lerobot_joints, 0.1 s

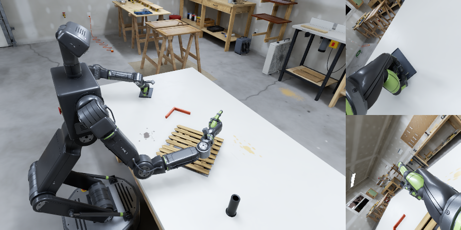R joints 26 23 3 71 114 -48 1, 620 -246 221, 25 96 10, 95 -27 15, 0, tips 68 93 79, 22 37 69, 6 32 59, -11 29 56, -27 38 69. L joints 41 54 -54 89 27 -74 85, 532 411 10, 3 -3 -100, -66 -75 0, 0, tips 17 -37 106, 18 -58 108, 7 -43 74, -10 -40 66, -22 -39 59. Torso joints 396. Base. Camera -56 -1004 942, 41 70 -59, 88 -48 4
{"right_j1.pos": 26.3, "right_j2.pos": 23.5, "right_j3.pos": 3.0, "right_j4.pos": 70.8, "right_j5.pos": 113.9, "right_j6.pos": -47.7, "right_j7.pos": 1.0, "right_grip.pos": 0, "right_thumb_x.pos": 68.1, "right_thumb_y.pos": 93.3, "right_thumb_z.pos": 79.2, "right_index_x.pos": 21.7, "right_index_y.pos": 37.3, "right_index_z.pos": 69.1, "right_middle_x.pos": 5.6, "right_middle_y.pos": 31.7, "right_middle_z.pos": 58.8, "right_ring_x.pos": -10.9, "right_ring_y.pos": 29.2, "right_ring_z.pos": 56.0, "right_little_x.pos": -27.1, "right_little_y.pos": 37.5, "right_little_z.pos": 69.2, "left_j1.pos": 40.8, "left_j2.pos": 54.1, "left_j3.pos": -54.3, "left_j4.pos": 88.8, "left_j5.pos": 26.8, "left_j6.pos": -73.7, "left_j7.pos": 84.6, "left_grip.pos": 0, "left_thumb_x.pos": 17.0, "left_thumb_y.pos": -36.9, "left_thumb_z.pos": 105.8, "left_index_x.pos": 18.3, "left_index_y.pos": -58.0, "left_index_z.pos": 107.6, "left_middle_x.pos": 6.6, "left_middle_y.pos": -43.1, "left_middle_z.pos": 73.6, "left_ring_x.pos": -9.8, "left_ring_y.pos": -40.0, "left_ring_z.pos": 65.6, "left_little_x.pos": -21.6, "left_little_y.pos": -39.0, "left_little_z.pos": 59.5, "t1.pos": 395.8, "forward.pos": 0.0, "left.pos": 0.0, "turn_left.pos": 0.0}

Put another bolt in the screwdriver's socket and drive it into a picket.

{"right_j1.pos": 26.2, "right_j2.pos": 22.8, "right_j3.pos": 3.7, "right_j4.pos": 70.1, "right_j5.pos": 114.2, "right_j6.pos": -48.5, "right_j7.pos": 0.1, "right_grip.pos": 0, "right_thumb_x.pos": 64.7, "right_thumb_y.pos": 95.2, "right_thumb_z.pos": 79.4, "right_index_x.pos": 22.5, "right_index_y.pos": 39.1, "right_index_z.pos": 65.0, "right_middle_x.pos": 5.4, "right_middle_y.pos": 35.7, "right_middle_z.pos": 56.1, "right_ring_x.pos": -11.2, "right_ring_y.pos": 31.4, "right_ring_z.pos": 52.3, "right_little_x.pos": -27.3, "right_little_y.pos": 38.6, "right_little_z.pos": 67.3, "left_j1.pos": 40.9, "left_j2.pos": 54.1, "left_j3.pos": -54.3, "left_j4.pos": 88.8, "left_j5.pos": 26.8, "left_j6.pos": -73.8, "left_j7.pos": 84.6, "left_grip.pos": 0, "left_thumb_x.pos": 16.9, "left_thumb_y.pos": -36.9, "left_thumb_z.pos": 105.8, "left_index_x.pos": 18.1, "left_index_y.pos": -57.8, "left_index_z.pos": 107.6, "left_middle_x.pos": 6.6, "left_middle_y.pos": -42.5, "left_middle_z.pos": 72.9, "left_ring_x.pos": -9.8, "left_ring_y.pos": -39.6, "left_ring_z.pos": 65.4, "left_little_x.pos": -21.5, "left_little_y.pos": -38.9, "left_little_z.pos": 59.5, "t1.pos": 395.6, "forward.pos": 0.0, "left.pos": 0.0, "turn_left.pos": 0.0}
